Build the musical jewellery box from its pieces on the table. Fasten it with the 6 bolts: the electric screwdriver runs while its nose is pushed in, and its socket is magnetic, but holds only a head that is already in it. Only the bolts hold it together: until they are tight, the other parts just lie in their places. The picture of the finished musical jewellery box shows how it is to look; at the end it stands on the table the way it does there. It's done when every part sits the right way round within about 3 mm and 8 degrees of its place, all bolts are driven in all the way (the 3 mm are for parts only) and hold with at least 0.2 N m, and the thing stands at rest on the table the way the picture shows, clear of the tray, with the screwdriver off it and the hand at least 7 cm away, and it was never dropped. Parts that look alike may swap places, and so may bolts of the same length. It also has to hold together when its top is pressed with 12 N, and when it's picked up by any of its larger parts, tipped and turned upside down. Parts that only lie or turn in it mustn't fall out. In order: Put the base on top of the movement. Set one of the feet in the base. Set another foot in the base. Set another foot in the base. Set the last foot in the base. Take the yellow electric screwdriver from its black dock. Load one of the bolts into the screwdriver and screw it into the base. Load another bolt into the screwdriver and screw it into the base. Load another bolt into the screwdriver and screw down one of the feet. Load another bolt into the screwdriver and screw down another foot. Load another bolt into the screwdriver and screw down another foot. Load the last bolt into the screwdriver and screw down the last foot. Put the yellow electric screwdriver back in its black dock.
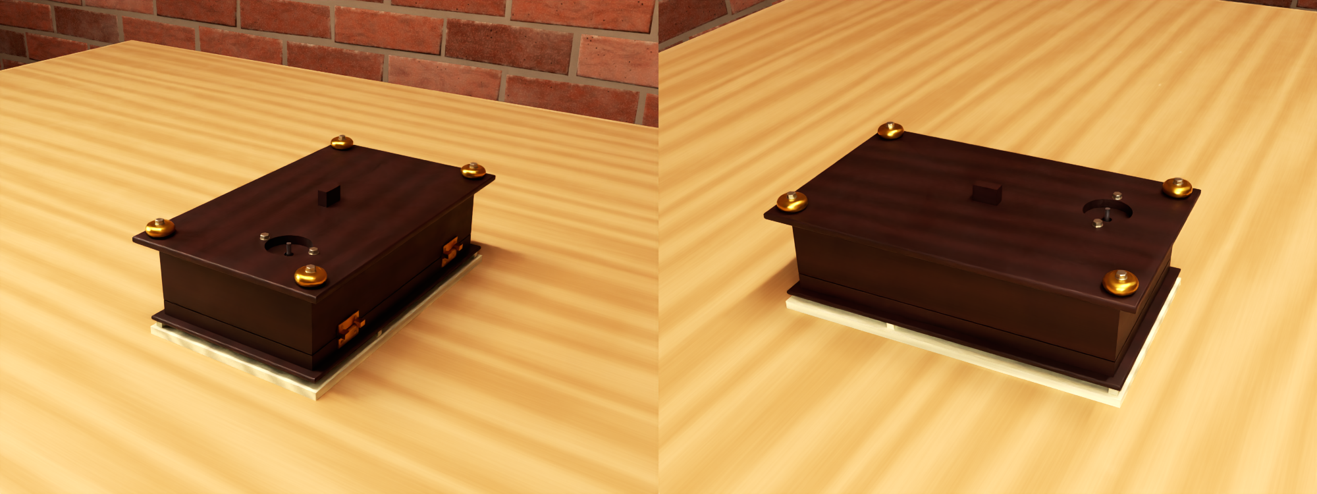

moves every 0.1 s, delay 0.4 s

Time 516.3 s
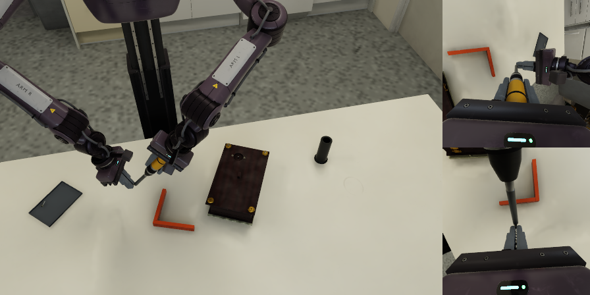C550 R431752416534594498485504401002e354635434 L453722411444582511422444529030e530638463

L499500500
L500501501
L500501502501498500500
L500501502504494499500
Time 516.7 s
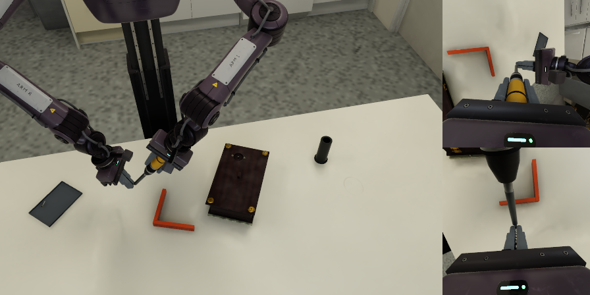C550 R431752416534594498485504401002e354634434 L452721411445583511422444529030e530638463

L500500502509486498500
L500501502516476497500
L500501502519471496500
L500500502520470495500
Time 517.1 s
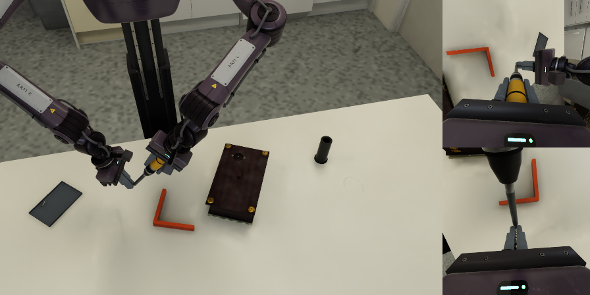C550 R430752416534594498485504401002e354635434 L452722411444582511422443526030e529638462

L500499502520470495500
L500499502520470495500
L500500502519472496500
L500500502517475496500
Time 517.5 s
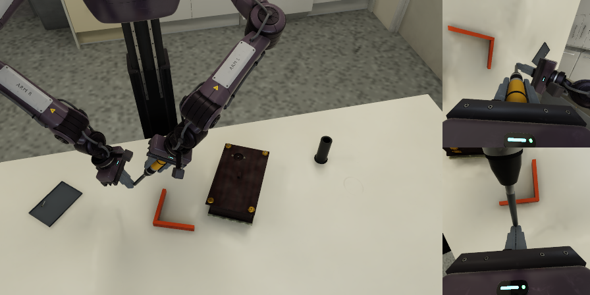C550 R431752416534594498485504401000e354635434 L452722411444582511417447482030e528642464

hold
L500499502498503500500
L500499502494509501500
L501499501496506501500
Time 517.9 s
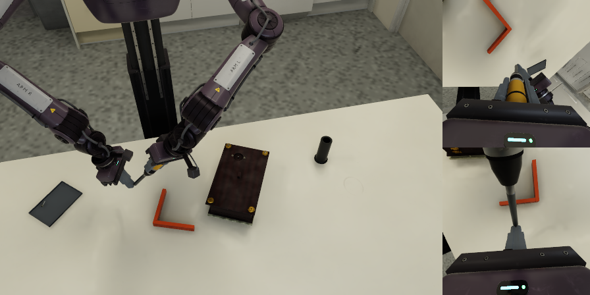C550 R431752416534594498485504401000e354635434 L452722411445583512434465434030e527646465

hold
L500499501499501500500
hold
hold
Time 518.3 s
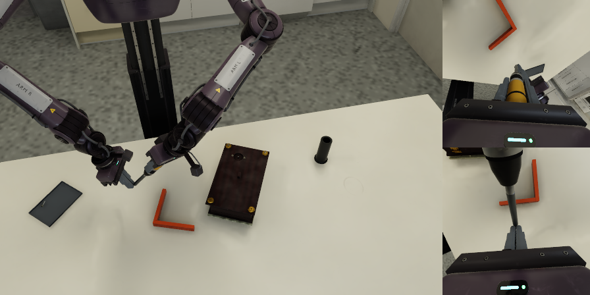C550 R431752416534594498485504401002e354635434 L452722411445583511433464435030e527645465

hold
hold
hold
hold
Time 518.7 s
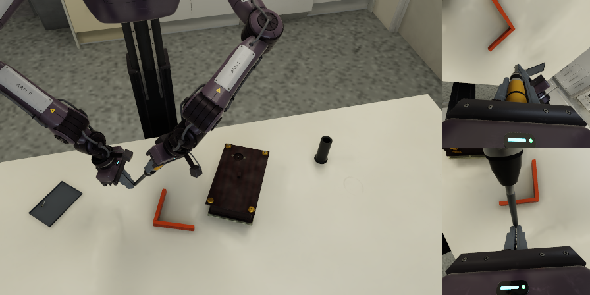C550 R431752416534594498485504401002e354635434 L452722411445583512432464436030e527645465

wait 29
R500499501500500500514
R500499501500500500509
hold
hold
hold
hold
L501497502
R494496502 L504493502
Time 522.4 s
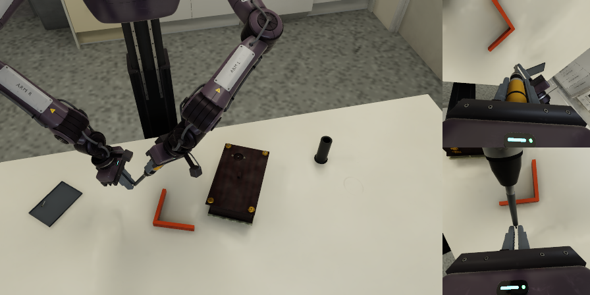C550 R431751415535594498485504401011e354635434 L452722411445583511432464436030e527645465

R487491502 L508488500
R478487503500502501500 L515483495500500499500
R469486503501505501500e479485508 L522481490500500497500
R460488502505513503500 L529482483498500494500e499476489
R453492501508521505500 L534485478498500491500e496470485
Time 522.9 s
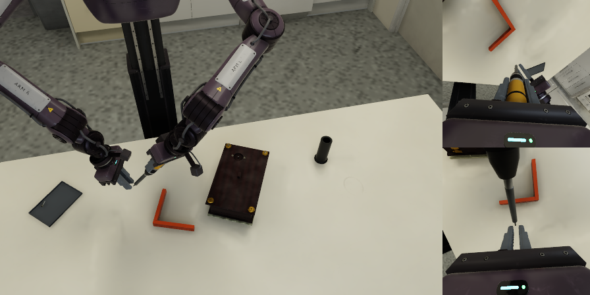C550 R428750416534594498484504401011e351633435 L454720411445583511432464436030e529644465

R450495500508526506500 L539488477498500489500e494467484
R449496500508529507500 L541489479497500488500
R449497500508529507500 L543490482497500488500e494472491
R450500500507529507500 L545491486497500488500
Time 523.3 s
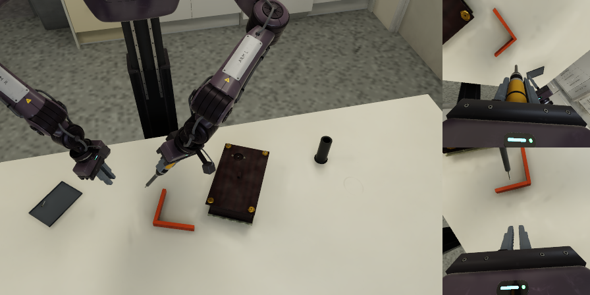C550 R411745416530595498465509407011e339627440 L466713403453588510429469437030e530634462

R450502499506530507500 L547491489497500488500
R451505500505530507500 L548494494497500488500e500481498
R451510500504530507500 L548495498497500488500
R453515500504529507500 L548495503497500489500
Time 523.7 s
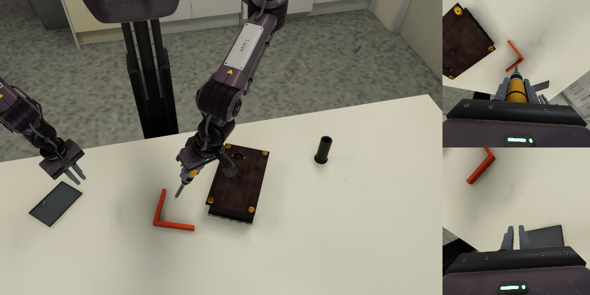C550 R387744415519598499427514433011e329625449 L485709394470595506424480438030e529622458

R458523500503529507500 L547498509498500489500
R464530499502529507500 L546501511498500489500
R476535500501522506500 L537507512498500492500
R487536500500514504500 L526512511499500496500
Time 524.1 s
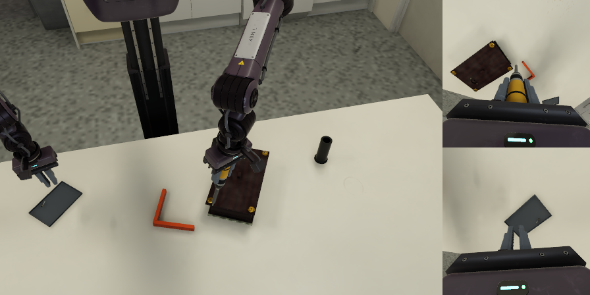C550 R365749415509600500404509474011e325625454 L506707393488599502422492439030e533615460

R495531500499507502500 L515515508500500498500
R499523501 L505516504
R500516501 L500512502
R500511501 L499509502
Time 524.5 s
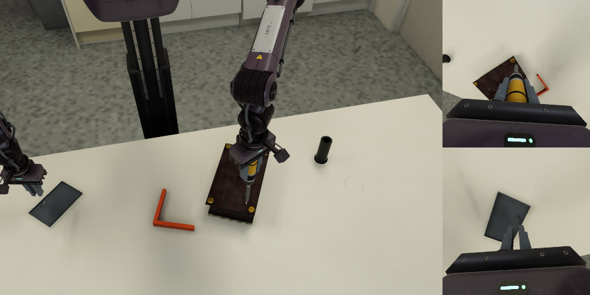C550 R354764414501600501400500509011e330633451 L522710397500600500421500439030e540615465

R501505501 L500504502
hold
R500499501
R500499501
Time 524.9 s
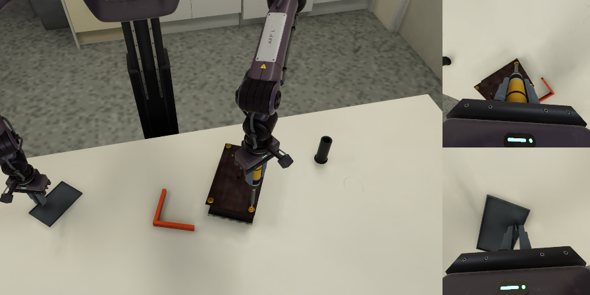C550 R353773414500600500401500510011e334639450 L523717397500600500421500439030e539618464

hold
hold
hold
hold
hold
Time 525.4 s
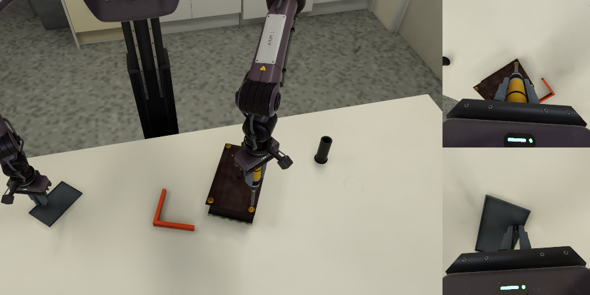C550 R353774414500600500401500510011e334640450 L524717397500600500421500438030e539618464

hold
hold
hold
hold
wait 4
